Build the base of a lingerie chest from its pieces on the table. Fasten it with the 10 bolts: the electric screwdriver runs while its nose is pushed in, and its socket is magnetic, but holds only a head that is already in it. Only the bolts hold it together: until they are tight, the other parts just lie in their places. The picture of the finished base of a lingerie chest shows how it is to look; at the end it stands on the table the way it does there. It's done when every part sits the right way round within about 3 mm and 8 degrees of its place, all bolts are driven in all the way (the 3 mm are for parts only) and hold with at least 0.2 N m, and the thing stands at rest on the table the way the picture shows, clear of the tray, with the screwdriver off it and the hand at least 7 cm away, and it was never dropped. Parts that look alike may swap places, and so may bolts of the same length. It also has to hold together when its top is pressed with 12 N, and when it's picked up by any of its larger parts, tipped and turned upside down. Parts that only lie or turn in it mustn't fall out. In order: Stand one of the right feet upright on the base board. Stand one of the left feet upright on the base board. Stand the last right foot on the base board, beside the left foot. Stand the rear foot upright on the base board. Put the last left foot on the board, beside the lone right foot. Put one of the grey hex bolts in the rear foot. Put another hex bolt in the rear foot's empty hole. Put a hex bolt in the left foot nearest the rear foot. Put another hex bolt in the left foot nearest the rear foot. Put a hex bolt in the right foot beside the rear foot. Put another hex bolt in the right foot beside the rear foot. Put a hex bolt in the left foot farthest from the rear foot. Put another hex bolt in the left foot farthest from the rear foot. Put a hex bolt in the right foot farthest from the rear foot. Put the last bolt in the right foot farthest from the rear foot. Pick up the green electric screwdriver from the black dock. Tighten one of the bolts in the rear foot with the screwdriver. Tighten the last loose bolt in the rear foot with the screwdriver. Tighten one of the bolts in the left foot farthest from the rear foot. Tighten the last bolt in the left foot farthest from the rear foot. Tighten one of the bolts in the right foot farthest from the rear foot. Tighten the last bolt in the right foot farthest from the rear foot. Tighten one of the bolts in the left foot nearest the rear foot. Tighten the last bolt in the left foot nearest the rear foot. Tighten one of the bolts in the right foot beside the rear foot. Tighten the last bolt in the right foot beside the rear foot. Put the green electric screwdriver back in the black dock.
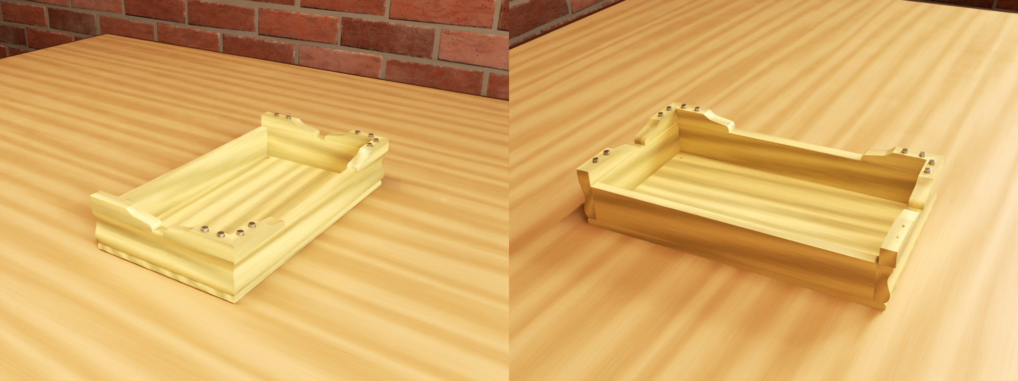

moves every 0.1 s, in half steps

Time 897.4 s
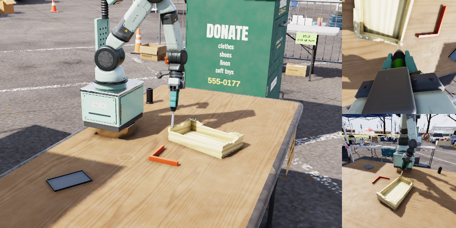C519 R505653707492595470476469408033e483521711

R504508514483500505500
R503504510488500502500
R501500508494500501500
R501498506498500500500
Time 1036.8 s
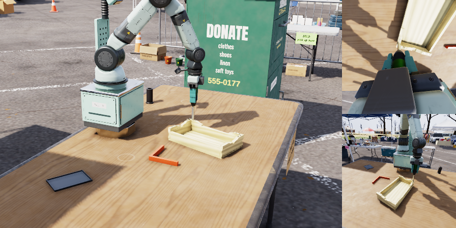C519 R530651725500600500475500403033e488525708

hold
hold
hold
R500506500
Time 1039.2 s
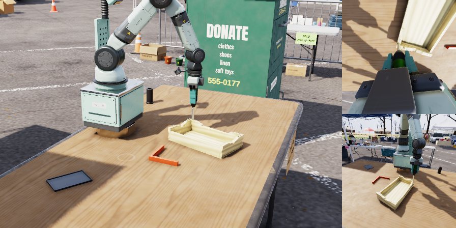C519 R530652725501600500475500403033e488525708

hold
hold
hold
hold
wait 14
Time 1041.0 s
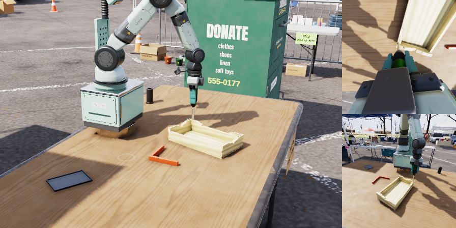C519 R530652725501600500475500403033e488525708

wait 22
R498510498
R498504498502500498500
R497500494508500497500
R496500488516500496500
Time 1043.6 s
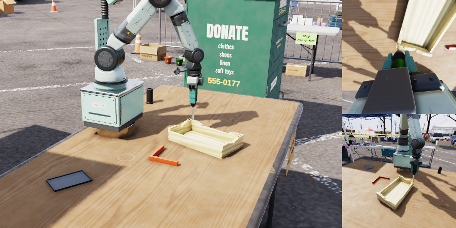C519 R530652725502600502475503403033e487525707

R496504484521500495500
R495506481525500494500
R495506479527500494500
R495508479527502494500
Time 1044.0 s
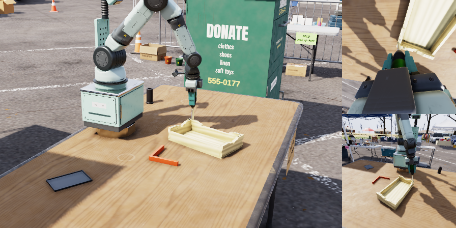C519 R529652720506598520475521405033e484527689

R493508483525500492500
R496508484523500492500
R496506488517500495500
R498504490512500496500
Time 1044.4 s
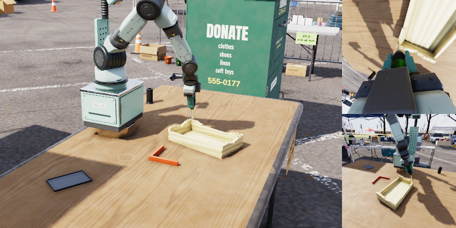C519 R527653716511593536476538411033e479533671

R499500494506500497500
R499498496502500500500
R499492496
R499488494
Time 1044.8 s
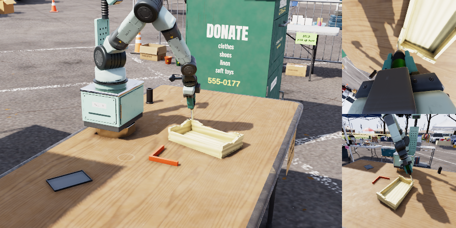C519 R527653716512591539477540412033e477534668

R498472502494500501500
R500446516481500505500
R500440528467500509500e495428616
R501462534457500513500e512450622
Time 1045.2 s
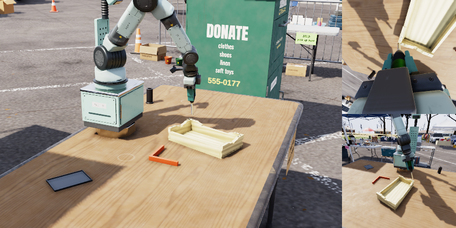C519 R527645717509595529476531408033e475524682

R503488536457500511500
R502514528465500507500
R498526516478500503500
R499516508490500502500
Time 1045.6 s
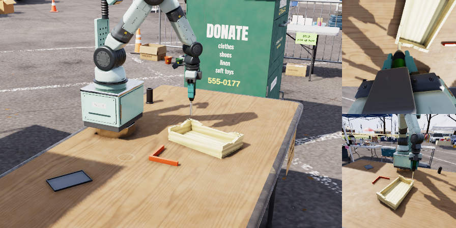C519 R527645724502600501475501403033e482522702

hold
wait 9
R500500500
hold
hold
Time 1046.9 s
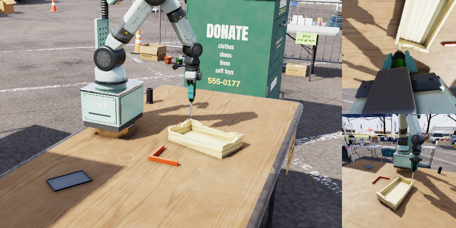C519 R527646724502600500475500403033e482522702

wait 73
R498500500
R496504501
R494508501
R494508503
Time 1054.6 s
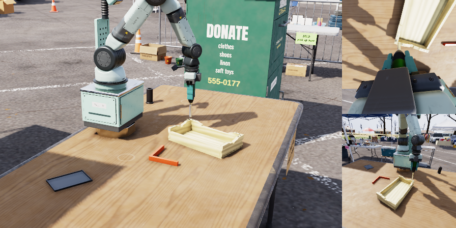C519 R526647724502600500474500403033e483522703

R494506503
R496506501
R498506500
hold
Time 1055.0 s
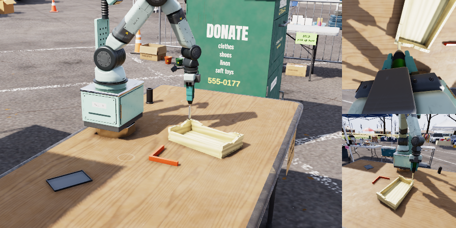C519 R526649725502600500475500403033e484523703

R498502500
hold
R500500500
R502502500
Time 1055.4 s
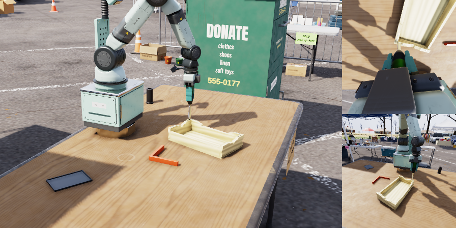C519 R526649725502600500475500403033e484523703

hold
R500500500
R500500500
hold
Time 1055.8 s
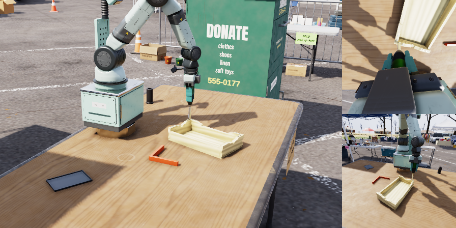C519 R526650725501600500475500403033e485523703

R500502500
R502504500
R500498500
hold
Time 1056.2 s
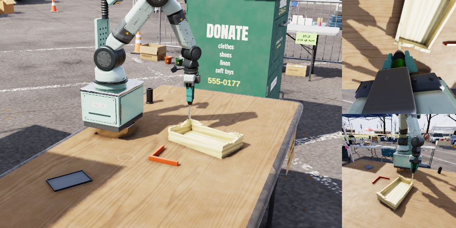C519 R526649725501600500474500403033e485523703

hold
hold
hold
hold
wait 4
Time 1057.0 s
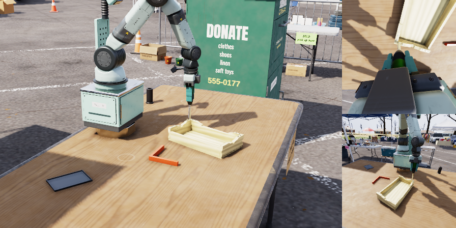C519 R526650725502600500475500403033e484523703

hold
hold
hold
hold
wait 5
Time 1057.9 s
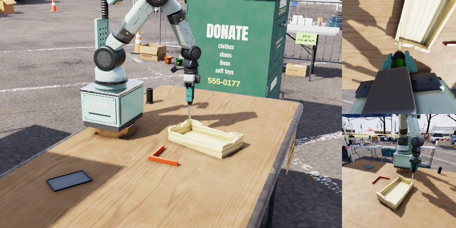C519 R526650725502600500475500403033e484523703

hold
R500502500
R500504500
R500506500
R500508500
R500508500
R500508500
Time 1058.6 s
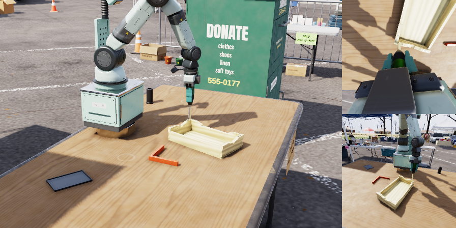C519 R526650725501600500475500403033e485523704

R500508500
hold
hold
hold
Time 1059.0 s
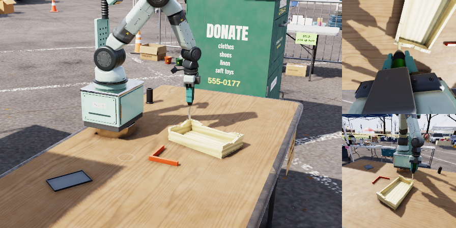C519 R526651725501600500475500403033e485524704

hold
hold
R500506500
hold
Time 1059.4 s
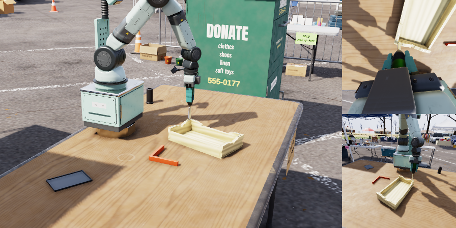C519 R526651725501600500475500403033e485524704

hold
R500506500
hold
hold
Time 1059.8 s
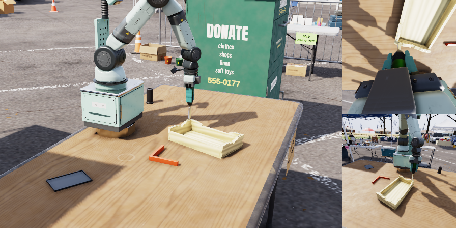C519 R525651725501600500475500403033e485524704

R500506500
hold
hold
hold
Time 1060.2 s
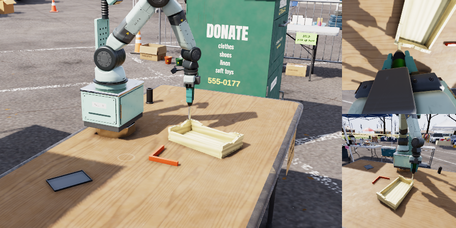C519 R525651725501600500475500403033e486524704

R500506500
hold
hold
hold
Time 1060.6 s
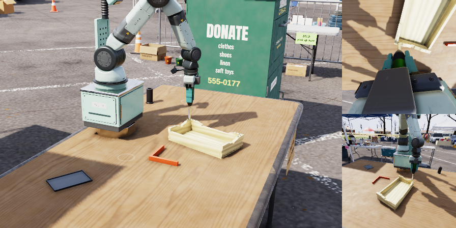C519 R525651725501600500475500403033e486524704

hold
R500506500
hold
R500506500
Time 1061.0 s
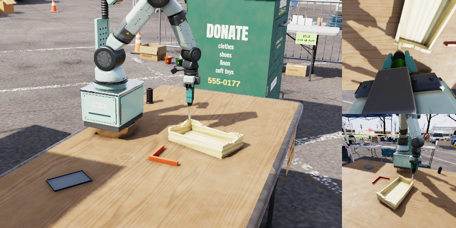C519 R525651725501600500475500403033e486524704

hold
hold
R502506500
hold
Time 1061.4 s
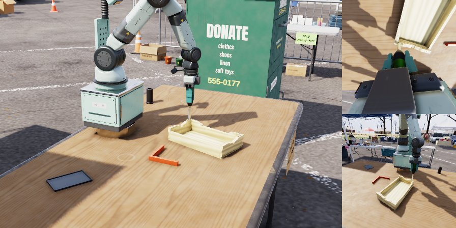C519 R526651725501600500475500403033e486524704

R500508500
R500508500500500498500
R500508500
R500508500
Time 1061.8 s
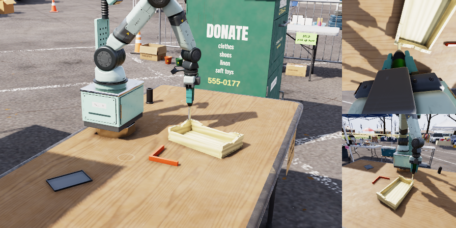C519 R526652725501600499475500403033e486524704

R500510498
hold
hold
R500510500
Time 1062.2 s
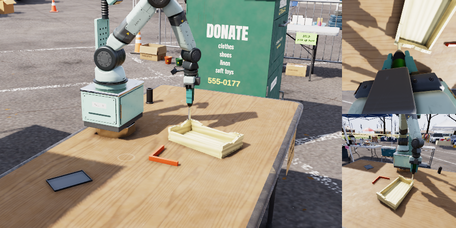C519 R525652725501600500475500403033e486524704

R500510498
R500512498
hold
R500514498
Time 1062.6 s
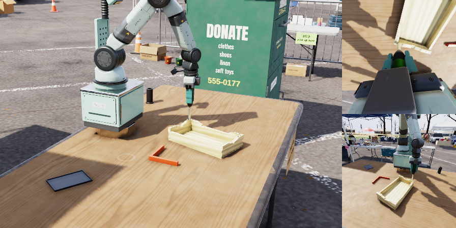C519 R526652725501600500475500403033e486524704

hold
hold
hold
hold
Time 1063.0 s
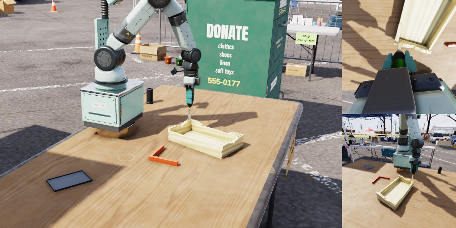C519 R526652725501600500475500403033e487525704

R500512500
hold
hold
hold
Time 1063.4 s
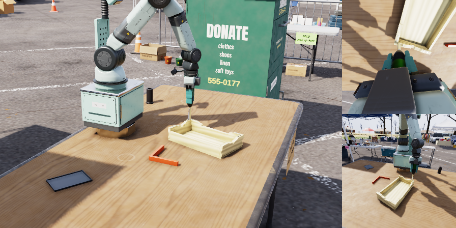C519 R526652725501600499475500403033e487525704

hold
hold
hold
hold
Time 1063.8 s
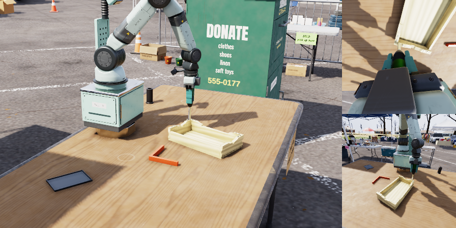C519 R526652725501600499475500403033e487525704

hold
hold
hold
hold
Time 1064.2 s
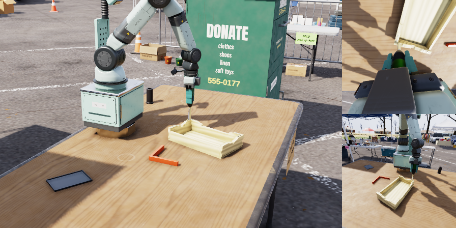C519 R526652725501600499475500403033e487525704

hold
hold
hold
hold
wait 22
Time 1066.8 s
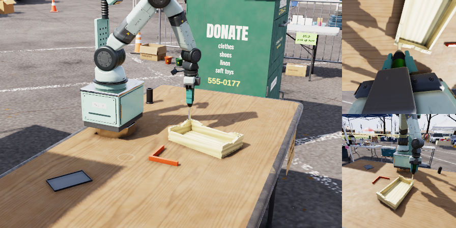C519 R526652725501600499475500403033e487525704

R500506498502500498500
R497502496506500497500
R497500490512500496500
R496502484519500495500
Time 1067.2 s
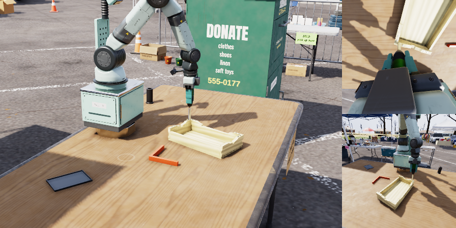C519 R525652724503600504475505403033e485524701

R495504481523500494500
R495506481525500494500
R495510481525500494500
R493512481525500492500
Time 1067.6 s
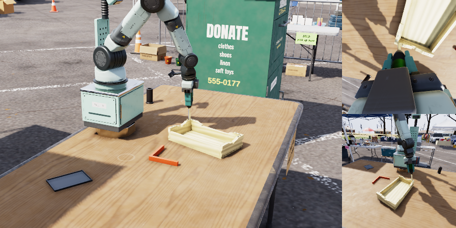C519 R524652720507597523476524406033e481528683

R493510483523502492500
R496508484521502495500
R496504488516500496500
R497502492510500497500
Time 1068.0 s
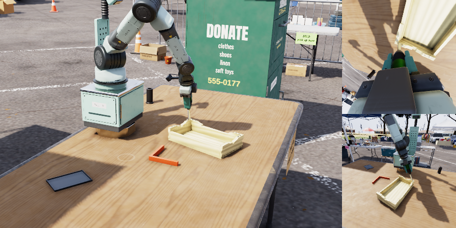C519 R523653716512592538477539411033e475535666

R499500496
R500496498
R500490498
R500482498498500500500
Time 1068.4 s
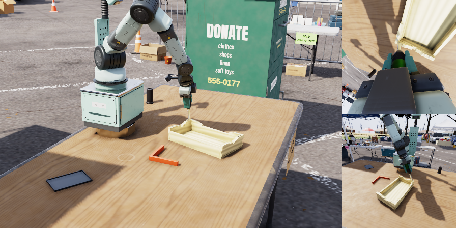C519 R523652715513591539477541412033e473535664

R501460504486500504500
R504444514473500508500
R505454521459500512500e511434624
R508474525453500511500
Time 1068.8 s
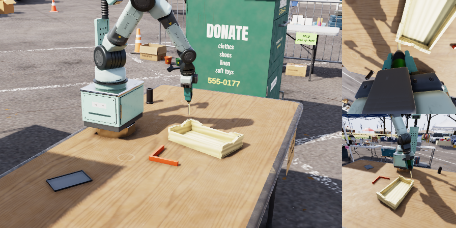C519 R523644717508596526475527407033e473523681

R506502523459500508500
R503524518473500506500
R501522508486500502500
R500508502
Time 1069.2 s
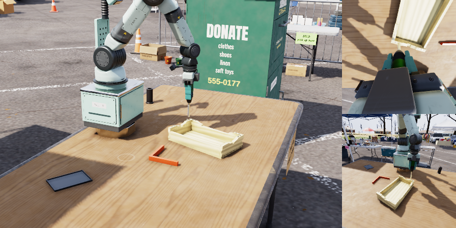C519 R524646721502600500475500403033e481522698

hold
hold
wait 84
R498500500
R494504503500500502500
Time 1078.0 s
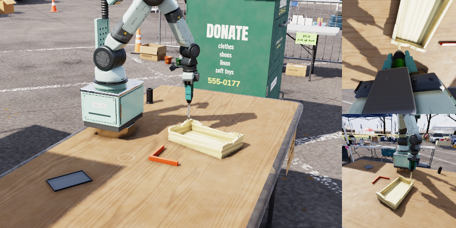C519 R524646721502600499475500403033e481522699

R490506503
R492506501
R496504501
R498504500
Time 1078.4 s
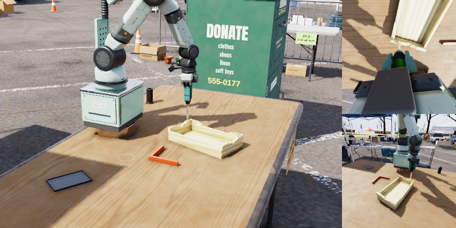C519 R523648722502600499475500403033e482522699

R498504500
R500502500
hold
R502500500
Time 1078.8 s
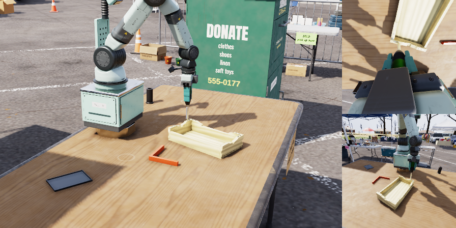C519 R522649722501600499475500403033e482522699

R500502500
R500502500
hold
R500498500
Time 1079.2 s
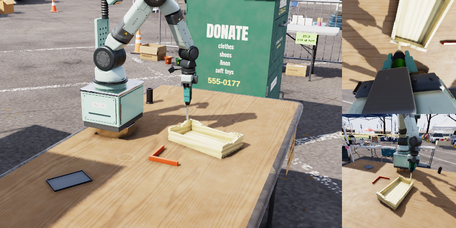C519 R523649722502600499475500403033e482523699

hold
hold
hold
hold
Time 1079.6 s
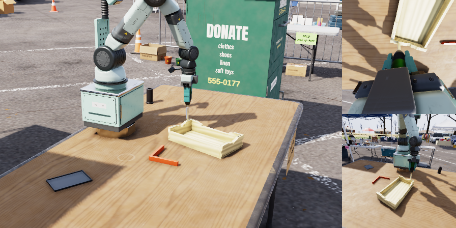C519 R523649722501600499475500403033e482523699

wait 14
R500500500
R500504502
R500506502
R500508500
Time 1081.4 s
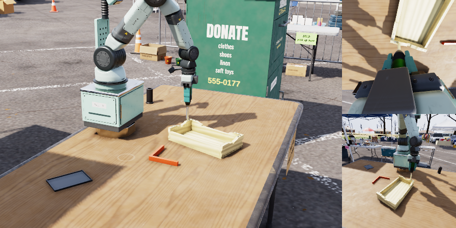C519 R523649722502600499475500403033e483523700

R500510500
R500510500
R500508500
hold
